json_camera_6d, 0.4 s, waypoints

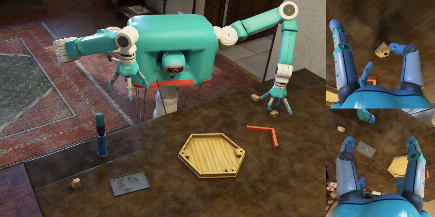R -135 -76 1379, -3 81 58, 99 -7 15, 126, tips 0 -73 123, 72 0 123, 0 72 123, -72 0 123. L 581 -10 1860, -4 81 58, 75 -36 55, 54, tips 0 34 124, 90 0 114, 0 -33 123, -96 0 108. Base. Camera 1104, 4 -81 -58
{"right": {"position": [-0.135, -0.076, 1.379], "rotation": [-0.164, -0.578, 0.800, 0.986, -0.068, 0.154], "gripper": 0.126, "thumb": [0.000, -0.073, 0.123], "index": [0.072, 0.000, 0.123], "middle": [0.000, 0.072, 0.123], "ring": [-0.072, 0.000, 0.123]}, "left": {"position": [0.581, -0.010, 1.860], "rotation": [-0.658, -0.461, 0.595, 0.752, -0.359, 0.553], "gripper": 0.054, "thumb": [0.000, 0.034, 0.124], "index": [0.090, 0.000, 0.114], "middle": [0.000, -0.033, 0.123], "ring": [-0.096, 0.000, 0.108]}, "base": [0.000, 0.000, 0.000]}

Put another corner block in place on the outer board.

{"right": {"position": [-0.135, -0.076, 1.378], "rotation": [-0.164, -0.579, 0.799, 0.986, -0.067, 0.153], "gripper": 0.126, "thumb": [0.000, -0.073, 0.123], "index": [0.072, 0.000, 0.123], "middle": [0.000, 0.072, 0.123], "ring": [-0.072, 0.000, 0.123]}, "left": {"position": [0.579, 0.016, 1.880], "rotation": [-0.704, -0.436, 0.561, 0.709, -0.388, 0.589], "gripper": 0.054, "thumb": [0.000, 0.034, 0.124], "index": [0.094, 0.000, 0.111], "middle": [0.000, -0.034, 0.123], "ring": [-0.096, 0.000, 0.108]}, "base": [0.000, 0.000, 0.000]}
